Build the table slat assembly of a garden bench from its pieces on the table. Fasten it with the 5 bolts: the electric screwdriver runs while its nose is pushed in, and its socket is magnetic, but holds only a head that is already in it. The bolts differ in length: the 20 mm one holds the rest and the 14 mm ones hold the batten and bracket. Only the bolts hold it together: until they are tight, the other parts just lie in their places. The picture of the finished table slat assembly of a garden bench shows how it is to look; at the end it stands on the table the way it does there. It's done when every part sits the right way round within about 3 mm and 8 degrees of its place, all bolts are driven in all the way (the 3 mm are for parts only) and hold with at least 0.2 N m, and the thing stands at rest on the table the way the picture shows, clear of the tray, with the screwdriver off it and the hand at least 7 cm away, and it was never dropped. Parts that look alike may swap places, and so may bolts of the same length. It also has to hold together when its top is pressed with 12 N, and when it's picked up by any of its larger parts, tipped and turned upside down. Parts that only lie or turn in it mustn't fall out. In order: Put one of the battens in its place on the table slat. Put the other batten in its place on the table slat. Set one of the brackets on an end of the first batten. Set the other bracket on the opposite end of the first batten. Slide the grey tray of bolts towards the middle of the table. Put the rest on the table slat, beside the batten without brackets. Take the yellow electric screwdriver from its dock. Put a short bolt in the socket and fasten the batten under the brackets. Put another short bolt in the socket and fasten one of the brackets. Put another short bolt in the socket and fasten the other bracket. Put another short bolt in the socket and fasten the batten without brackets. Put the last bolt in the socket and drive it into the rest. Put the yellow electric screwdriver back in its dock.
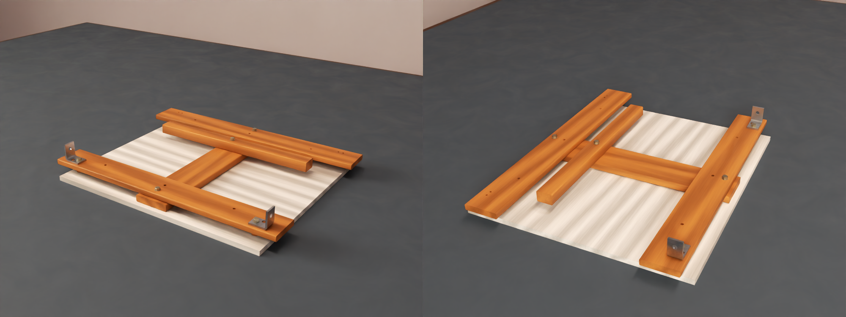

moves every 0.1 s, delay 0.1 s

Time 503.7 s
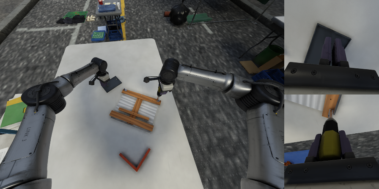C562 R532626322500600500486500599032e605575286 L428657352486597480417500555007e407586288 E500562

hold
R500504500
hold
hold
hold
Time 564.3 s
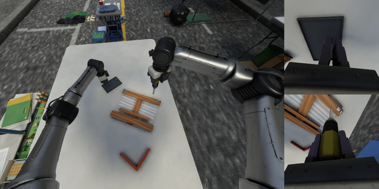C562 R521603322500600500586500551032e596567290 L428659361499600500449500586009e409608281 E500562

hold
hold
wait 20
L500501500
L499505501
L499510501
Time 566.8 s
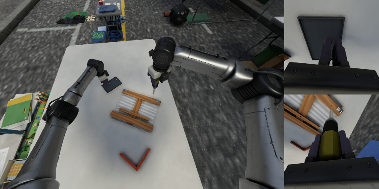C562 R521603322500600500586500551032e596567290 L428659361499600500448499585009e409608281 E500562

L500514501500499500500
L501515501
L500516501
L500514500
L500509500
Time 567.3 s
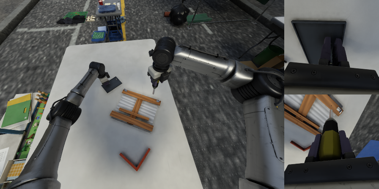C562 R521603322500600500586500551032e596567290 L428666361499600500447500585009e412610282 E500562

L500505500
L500502501
L500501501
hold
hold
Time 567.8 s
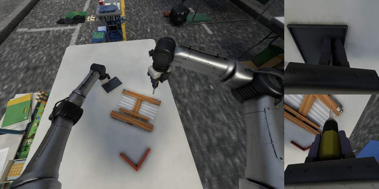C562 R521603322500600500586500551032e596567290 L428669361499600500447500585009e413610282 E500562

L500500500500500500491
hold
hold
hold
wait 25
R496498501500500502500 L500498500e498496501
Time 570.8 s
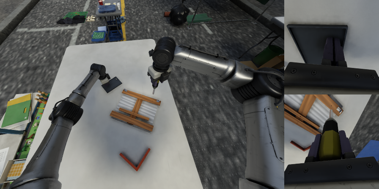C562 R521603322500600500586500551032e596567290 L428669361499600500447500585002e413611282 E500562

R491498502501499504500 L500495500
R481497503503498508500 L500489499500501498500
R471497504504498512500 L502485497500503496500
R460495506505497516500 L503479492501507492500
R452494507507496519500 L504474488502511489500
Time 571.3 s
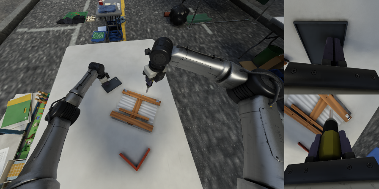C562 R509603324483599505584512554032e592570292 L429663360505600501451502587002e408610280 E500562

R449493507508496521500 L506470483504515484500
R448492508508496522500 L508469479505519480500
R451492508508496521500e483515504 L509469476507521478500
R453492507508496520500 L510469476509521477500e470505477
R461493506507497517500 L510468477510520477500
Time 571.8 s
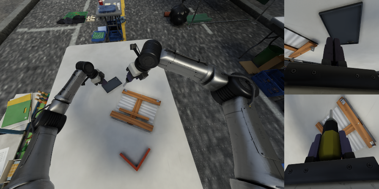C562 R486599327452587514573530561032e584576294 L432649350534594504479503598002e395612271 E500562

R470494504505498513500 L510468478511519478500
R481497503503499508500 L512474480511516481500
R490500502502500504500 L513481484510513485500
R495502502501500502500 L514489489507509489500
R496503502 L514496494504505493500
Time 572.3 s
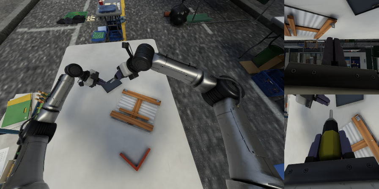C562 R474598329438576518565538565032e578582295 L439635340565576506508486599002e385616260 E500562

R497503502 L512500498
R497503501 L508502499
L504502500
hold
hold
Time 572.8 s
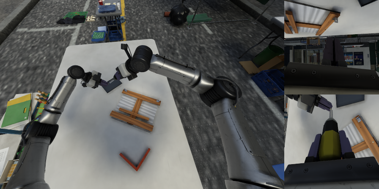C562 R473600329438576518565538566032e577583295 L443635339567574506509484598002e386617260 E500562

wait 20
L502498500
L503497500
L505494500
L507492499
L507492499
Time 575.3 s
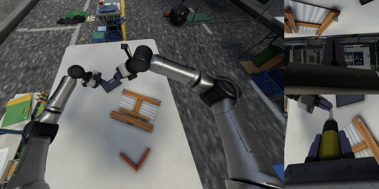C562 R473600329438576518565538566032e577582295 L444634339567574506509484598002e387617261 E500562

L505493499
L503495500
L502496500
hold
hold
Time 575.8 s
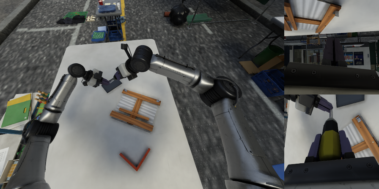C562 R473600329438576518565538566032e577582295 L446631338567574506509484598002e387616262 E500562

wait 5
L500499500
L501498500
L502497499
L503496499
L504495499
L504495500500501499500
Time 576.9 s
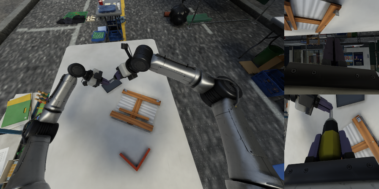C562 R473599329438576517565538566032e577582295 L447630338566575506508485598002e387616262 E500562

hold
L503496500
hold
hold
hold
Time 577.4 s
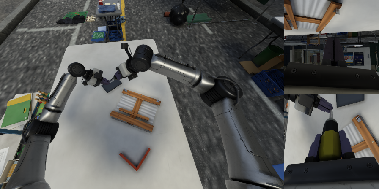C562 R473599329438576518565538566032e577582295 L447630338566575505509485598002e387616262 E500562

hold
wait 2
L502499500500500499514
L502499500500500499512
hold
hold
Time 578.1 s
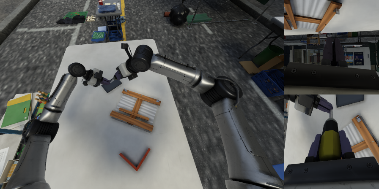C562 R473600329438576518565538566032e577582295 L448630338567574506509485598012e387616262 E500562

hold
hold
hold
hold
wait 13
R500498500 L498499500
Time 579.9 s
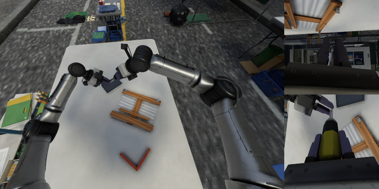C562 R473600329438576518565538566032e577582295 L448629338567574505509485598013e387616262 E500562

R501497500 L495498500
R503496497501499499500 L489495500501500500500
R506497492501498497500 L483492500501501501500
R508500484501496494500 L478490497504504503500
R509505475501494490500 L476489492507507506500
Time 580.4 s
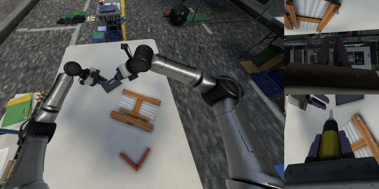C562 R474599327440578517565535567032e578581295 L443627338566574506510483598013e385615261 E500562

R508511466501491485500e500486501 L478488485512512510500
R508516458501488481500 L481488479516517513500
R508519454501486479500 L484487476518521516500
R508521452500486479500 L486488474519523518500
R508519452499486479500 L487486473518524519500
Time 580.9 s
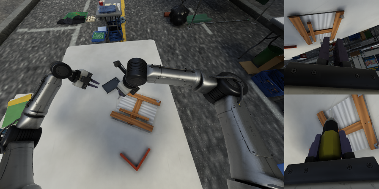C562 R479608307464593510559515580032e577577295 L432622328551585510542465584013e376609255 E500562

R508519452498485480500 L487486473517525520500
R507520456497486482500e478493503 L487486474515526520500
R506521463497488484500 L486487473513527521500
R505519473498491487500 L486487473512527521500
R503515482498494492500 L486484473511527521500
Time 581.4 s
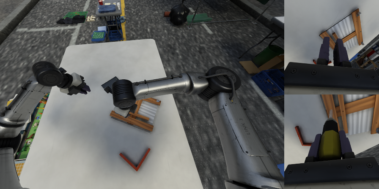C562 R483618285496600501540501592032e565572297 L425613313521596520588473539013e365598246 E500562

R501512491499497496500 L487487475508525521500
R501509497 L489488478506523519500
R501504500 L492491483504518514500
R500501500 L495494488502512510500
L497496493501506506500
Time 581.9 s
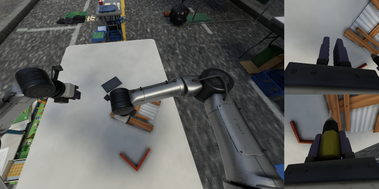C562 R483622282500600500538500593032e564575297 L419608302501597526600499502013e360591241 E500562

hold
hold
hold
hold
hold
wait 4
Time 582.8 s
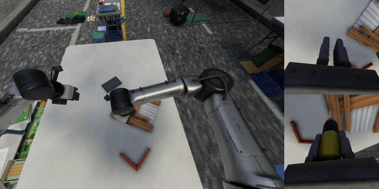C562 R483622282500600500538500593032e564575297 L419607301499597526600501501013e360591241 E500562

hold
hold
hold
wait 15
R500500500
R501501500
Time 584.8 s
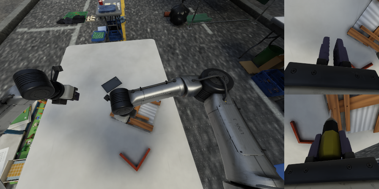C562 R483622282500600500538500593032e564575297 L419607301499597526600501501013e360591241 E500562

R501502501
R501502501
hold
R501500500
hold
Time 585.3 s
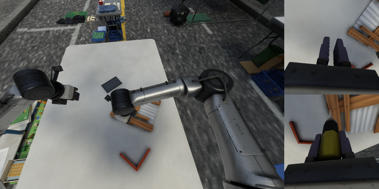C562 R484623282500600500538500593032e564575297 L419607301499597526600501501013e360591241 E500562

hold
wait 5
R499500500
R499502500
R500503500
R500502500
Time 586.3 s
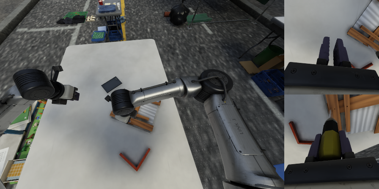C562 R484625282500600500538500593032e564576297 L419607301499597526600501501013e360591241 E500562

R500501500
hold
R500500500
hold
hold
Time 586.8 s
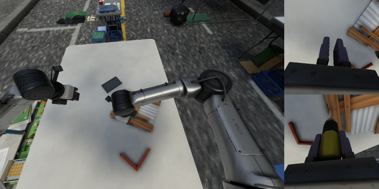C562 R484625282500600500538500593032e564576297 L419607301499597526600501501013e360591241 E500562

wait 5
R500501501
R500502501
R499503500
R499502500
hold
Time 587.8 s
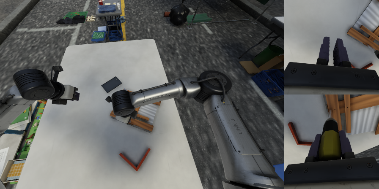C562 R484626282500600500538500593032e564577297 L419607301499597526600501501013e360591241 E500562

R500502501
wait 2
R500502500
hold
R499503500
hold
R500503500
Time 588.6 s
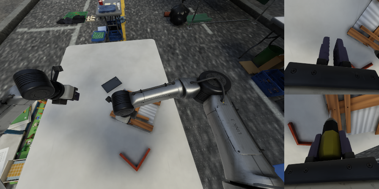C562 R484627282500600500538500593032e564577297 L419607301499597526600501501013e360591241 E500562

R500503500
hold
hold
R500503500
hold
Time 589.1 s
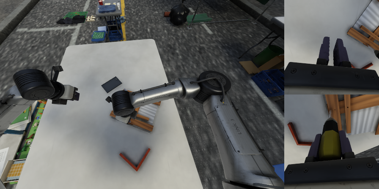C562 R484627282500600500538500593032e564577297 L419607301499597526600501501013e360591241 E500562

R500503500
hold
hold
R499503500
hold
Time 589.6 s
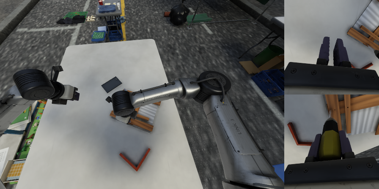C562 R484627282500600500538500593032e564578297 L419607301499597526600501501013e360591241 E500562

R500503500 L500500500
R500503500
hold
hold
R500503500
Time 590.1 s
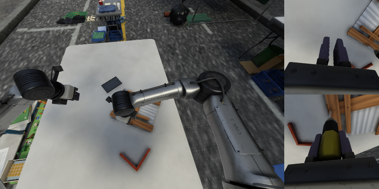C562 R484627282500600500538500593032e564578297 L419607301499597526600501501013e360591241 E500562

hold
hold
R500503500
hold
hold
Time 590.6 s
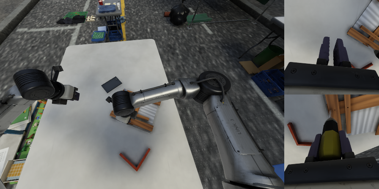C562 R484627282500600500537500593032e564578297 L419607301499597526600501501013e360591241 E500562

hold
R500503500
hold
R500504500
hold
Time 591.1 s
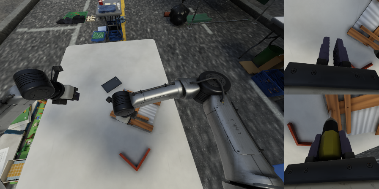C562 R484627282500600500537500593032e564578297 L419607301499597526600501501013e360591241 E500562

hold
hold
hold
hold
hold
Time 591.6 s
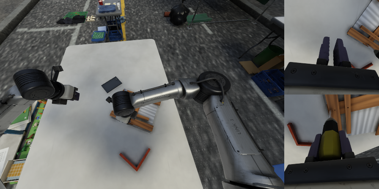C562 R484628282500600500537500593032e564578297 L419607301499597526600501501013e360591241 E500562

hold
hold
R500503500
hold
hold
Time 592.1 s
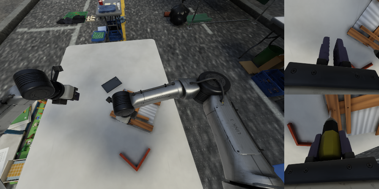C562 R484628282500600500538500593032e564578297 L419607301499597526600501501013e360591241 E500562

R500503500
hold
hold
R500503500
hold
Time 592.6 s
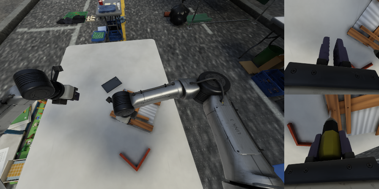C562 R484628282500600500538500593032e564578297 L419607301499597526600501501013e360591241 E500562

hold
R500503500
hold
R500504500
hold
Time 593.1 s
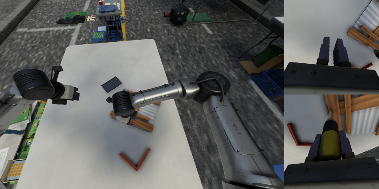C562 R484628282500600500537500593032e564578297 L419607301499597526600501501013e360591241 E500562

hold
hold
hold
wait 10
R500502500
R500500501500500501500
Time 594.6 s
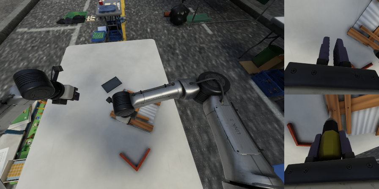C562 R484628282500600500537500593032e564578297 L419607301499597526600501501013e360591241 E500562

R503500503497500503500
R507500508494500506500
R511502511491500509500
R513503514489500511500
R513504514489500511500
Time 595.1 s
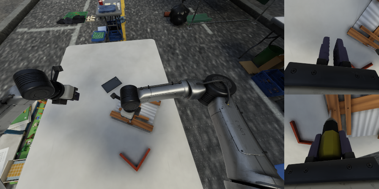C562 R487628286490599490536513592032e571581296 L419607301499597526600501501013e360591241 E500562

R512504514489500510500
R510501511491500508500
R506496506495501505500
R502491503498500502500
R500490501
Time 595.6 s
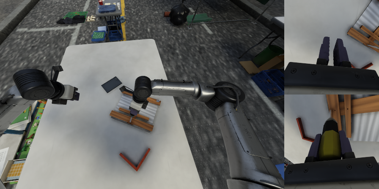C562 R492628291477594475534532589032e583588292 L419607301499597526600501501013e360591241 E500562

R500493501
R500496500
hold
hold
hold
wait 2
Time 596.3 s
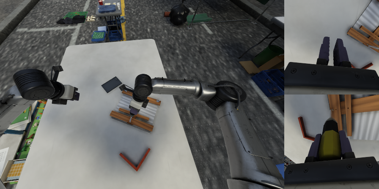C562 R492626291477594474533532589032e584587293 L419607301499597526600501501013e360591241 E500562

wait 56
R501497501
R502493501500501500500
R506488501500502499500
R512483502501503498500
R521479503501505497500
R531476504501508496500e526479495
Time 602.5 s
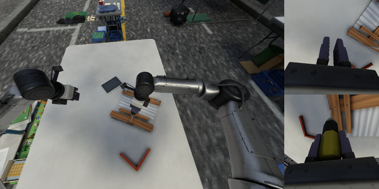C562 R494622292478594475536531588032e586584293 L419607301499597526600501501013e360591241 E500562

R538475505502509495500 Le499498499
R543477507503510494500
R545478507502512493500
R547483506502513493500
R548482505503512493500
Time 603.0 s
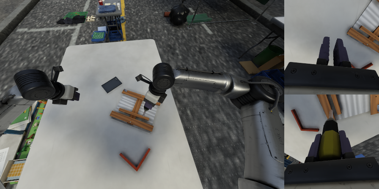C562 R514611294483597482553524581032e602574288 L419608301499597526600501501013e360591241 E500562

R549484506503512494500
R549484507504513494500
R549486507504513494500
R549487507504513494500
R549489507504513494500
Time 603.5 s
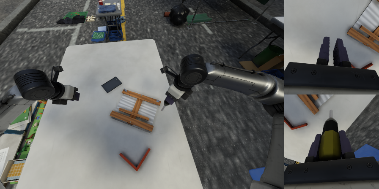C562 R539603298491599491572512568032e620567276 L419608301499597526600501501013e360590241 E500562

R546490506504512495500
R540492506504510496500
R531495505503508497500
R520497503502506497500e510495488
R511498502 Le500500500
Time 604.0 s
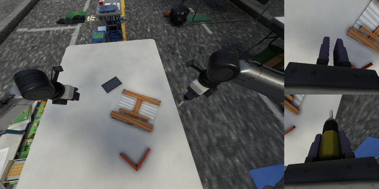C562 R561599301498600499585502553032e633565263 L419608301499597526600501501013e360590241 E500562

R504498501
hold
hold
R500499500500501500500
hold
